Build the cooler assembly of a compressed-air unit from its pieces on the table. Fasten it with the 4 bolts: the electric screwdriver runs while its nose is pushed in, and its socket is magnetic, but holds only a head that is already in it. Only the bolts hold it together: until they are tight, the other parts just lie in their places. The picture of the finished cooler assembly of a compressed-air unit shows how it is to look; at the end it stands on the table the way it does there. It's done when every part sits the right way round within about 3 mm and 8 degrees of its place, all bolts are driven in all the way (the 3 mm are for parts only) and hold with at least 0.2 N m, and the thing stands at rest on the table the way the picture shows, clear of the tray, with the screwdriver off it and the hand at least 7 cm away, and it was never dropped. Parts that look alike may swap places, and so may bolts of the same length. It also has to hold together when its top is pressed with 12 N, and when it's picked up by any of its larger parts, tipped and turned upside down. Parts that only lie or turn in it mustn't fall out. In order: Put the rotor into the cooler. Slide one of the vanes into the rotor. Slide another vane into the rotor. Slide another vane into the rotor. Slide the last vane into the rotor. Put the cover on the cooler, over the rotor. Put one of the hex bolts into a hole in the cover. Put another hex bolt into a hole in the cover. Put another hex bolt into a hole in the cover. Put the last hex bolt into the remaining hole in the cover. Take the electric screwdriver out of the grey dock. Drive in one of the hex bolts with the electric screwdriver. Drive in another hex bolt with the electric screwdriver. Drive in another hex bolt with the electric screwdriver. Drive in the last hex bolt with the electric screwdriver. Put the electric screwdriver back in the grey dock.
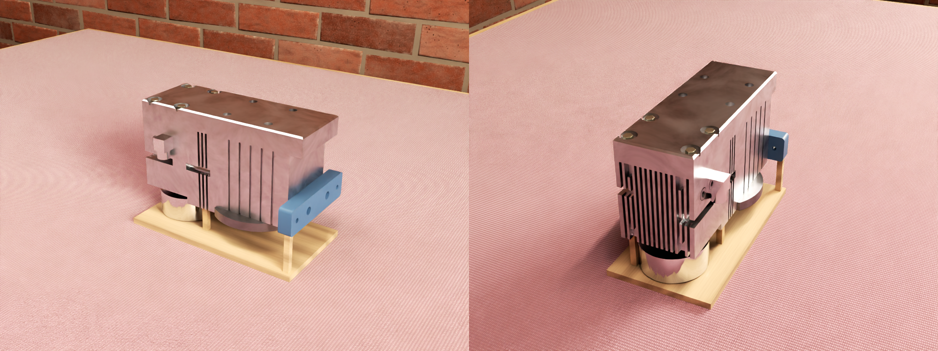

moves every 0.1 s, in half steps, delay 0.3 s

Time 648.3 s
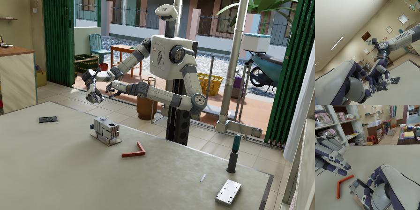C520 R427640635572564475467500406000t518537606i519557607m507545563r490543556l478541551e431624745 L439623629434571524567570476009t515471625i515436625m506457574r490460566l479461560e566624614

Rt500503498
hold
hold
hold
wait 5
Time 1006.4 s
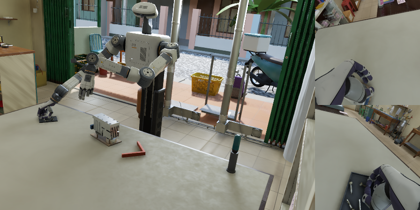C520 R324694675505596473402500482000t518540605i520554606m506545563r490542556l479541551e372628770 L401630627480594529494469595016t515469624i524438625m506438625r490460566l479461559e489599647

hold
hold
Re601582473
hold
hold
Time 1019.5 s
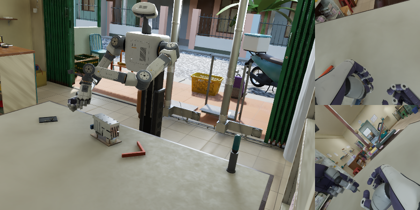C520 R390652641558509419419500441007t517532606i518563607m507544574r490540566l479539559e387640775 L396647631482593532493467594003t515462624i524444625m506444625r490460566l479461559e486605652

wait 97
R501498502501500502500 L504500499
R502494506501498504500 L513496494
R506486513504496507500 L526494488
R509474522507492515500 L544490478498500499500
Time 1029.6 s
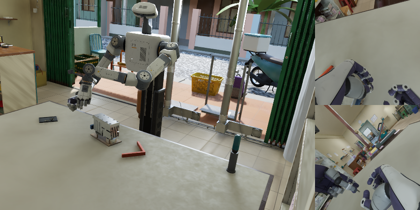C520 R390651641558509419419500441007t517532606i518563607m507544574r490540566l479539559e386639775 L397647631482593532493467594003t515462624i524444625m506444625r490460566l479461559e486605652

R513464529508488520500 L562492470496500499500e558506470
R515454535512484526500e490490530 L579492459493500498500
R516450539513484528500 L588498454493500498500
R514448540513484528500 L590504453493500498500
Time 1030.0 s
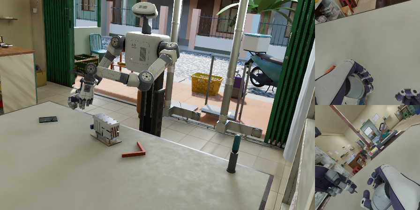C520 R391649644560514421421497439007t517532606i518563607m507544574r490540566l479539559e389641778 L401645629483594531493468594003t515462624i524444625m506444625r490460566l479461559e490606650

R514446540512482526500 L591508455496502499500
R514444540513482528500 L592510453496502499500
R514444538513482528500 L590510452493500498500e585500484
R515446535513482528500 L583512456493500498500
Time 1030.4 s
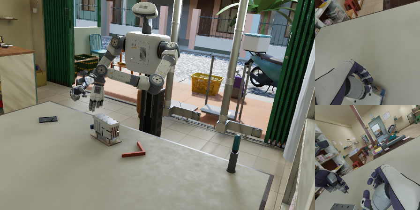C520 R394638653564535431430488429007t517532606i518563607m507544574r490540566l479539559e384637786 L421645619484595525492473596003t515462624i524444625m506444625r490460566l479461559e511609643

R517448535513482528500 L572512463495500497500
R518448538513484528500 L556518472498500499500
R518448538512484526500 L538520480498500499500
R514454533511484524500 L519520488
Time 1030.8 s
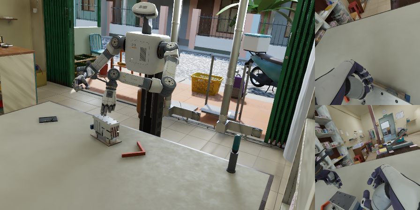C520 R397629660563551442441483421007t517532606i518563607m507544574r490540566l479539559e376630788 L437647610484596522493477597003t515462624i524444625m506444625r490460566l479461559e524609641

R510464526508488520500 L506520494
R508474519506492513500 L499516498
R505484511504494507500 L498510501
R502492506
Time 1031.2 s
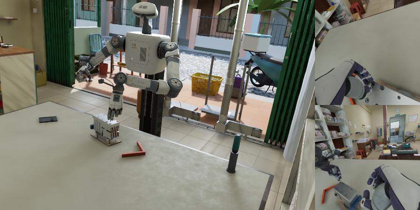C520 R400618669557568455455480413007t517532606i518563607m507544574r490540566l479539559e366618789 L446651605485597520493479597003t515462624i524444625m506444625r490460566l479461559e532610642

L500502500
hold
hold
hold
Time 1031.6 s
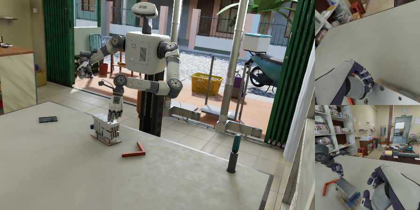C520 R401616671555572458459480411007t517532606i518563607m507544574r490540566l479539559e364616789 L446653605485597520493479597003t515462624i524444625m506444625r490460566l479461559e532611642

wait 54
B500502498
B500504496
B500503496
hold
R500500500
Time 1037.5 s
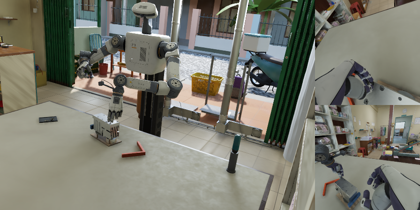C520 R401616672555572458459480411007t517532606i518563607m507544574r490540566l479539559e365616789 L446653605486597520493479597003t515462624i524444625m506444625r490460566l479461559e532611641

hold
hold
hold
hold
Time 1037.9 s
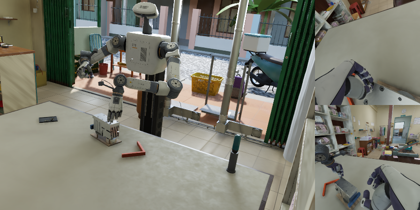C520 R401616672555572458458480411007t517532606i518563607m507544574r490540566l479539559e365616789 L445653605486597520493479597003t515462624i524444625m506444625r490460566l479461559e532611641

hold
hold
hold
hold
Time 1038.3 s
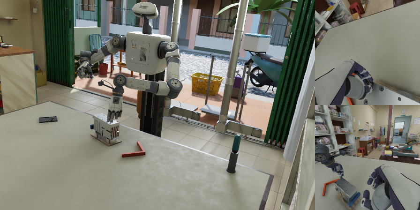C520 R401616672555572458458480411007t517532606i518563607m507544574r490540566l479539559e365616789 L446653605486597520493479597003t515462624i524444625m506444625r490460566l479461559e532611641

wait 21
R500506500 L500506500
R500514500e500514500 L500514500e500514500
R500516500 L500516500
hold
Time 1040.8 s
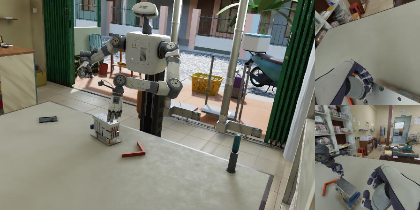C520 R401616672555572458458480411007t517532606i518563607m507544574r490540566l479539559e365616789 L445653605486597520493479597003t515462624i524444625m506444625r490460566l479461559e532611641

hold
hold
hold
R500500500
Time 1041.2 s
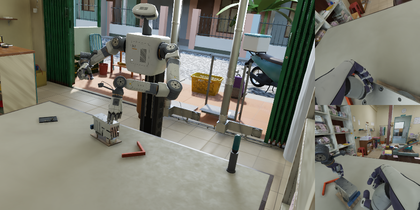C520 R401618672555572458458480411007t517532606i518563607m507544574r490540566l479539559e365618789 L445656605486597520493479597003t515462624i524444625m506444625r490460566l479461559e532613641

hold
hold
hold
hold
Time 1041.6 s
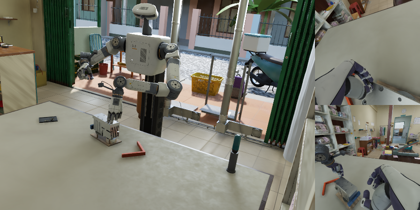C520 R401618672555572458458480411007t517532606i518563607m507544574r490540566l479539559e365618789 L445655605486597520493479597003t515462624i524444625m506444625r490460566l479461559e532613641

hold
hold
hold
hold
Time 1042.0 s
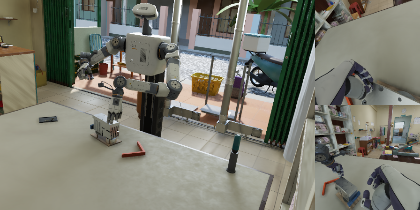C520 R401618672555572458458480411007t517532606i518563607m507544574r490540566l479539559e365618789 L446655605486597520493479597003t515462624i524444625m506444625r490460566l479461559e532613641

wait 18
L500502500
hold
L500504500
hold
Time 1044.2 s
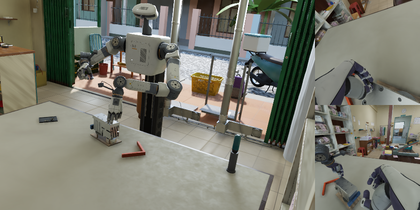C520 R401618672555572458458480411007t517532606i518563607m507544574r490540566l479539559e365618789 L445655605486597520493479597003t515462624i524444625m506444625r490460566l479461559e532613641

Lt500507500i500494500m500494500
hold
Lm500495500
Li500498500
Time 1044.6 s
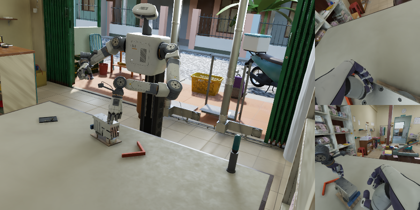C520 R401618672555572458458480411007t517532606i518563607m507544574r490540566l479539559e365618789 L446656605486597520493479597003t515462624i524444625m506444625r490460566l479461559e532613641

hold
hold
L500496500
L500488500
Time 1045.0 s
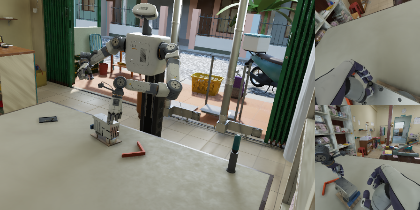C520 R401618672555572458458480411007t517532606i518563607m507544574r490540566l479539559e365618789 L445656605486597520493479597015t515468624i524438625m506438625r490460566l479461559e532613641

L498476501
L498452501
L498438501
L500454500
